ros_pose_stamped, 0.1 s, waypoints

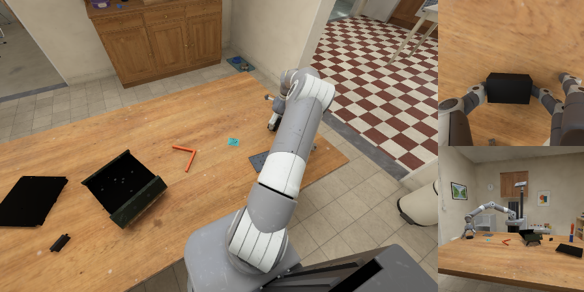R 560 -503 31, 0 0 -100, 45 -90 0, 75, tips 0 -54 176, 30 99 174, 0 44 178, -30 99 174. Base. Camera 8 124 781, 56 -26 -79, -42 -91 0
pose: {position: {x: 0.5597, y: -0.5029, z: 0.0310}, orientation: {x: 0.973, y: 0.229, z: 0.001, w: 0.000}}
gripper: {position: 0.0751}
thumb: {thumb_x: 0.0000, thumb_y: -0.0540, thumb_z: 0.1758}
index: {index_x: 0.0303, index_y: 0.0995, index_z: 0.1741}
middle: {middle_x: 0.0000, middle_y: 0.0444, middle_z: 0.1777}
ring: {ring_x: -0.0303, ring_y: 0.0994, ring_z: 0.1741}
base: {forward: 0.0000, left: 0.0000, turn_left: 0.000}

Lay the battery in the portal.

pose: {position: {x: 0.5597, y: -0.5029, z: 0.0390}, orientation: {x: 0.974, y: 0.228, z: -0.006, w: 0.003}}
gripper: {position: 0.0605}
thumb: {thumb_x: 0.0000, thumb_y: -0.0330, thumb_z: 0.1731}
index: {index_x: 0.0303, index_y: 0.0940, index_z: 0.1758}
middle: {middle_x: 0.0000, middle_y: 0.0131, middle_z: 0.1707}
ring: {ring_x: -0.0303, ring_y: 0.0940, ring_z: 0.1758}
base: {forward: 0.0007, left: 0.0000, turn_left: 0.001}
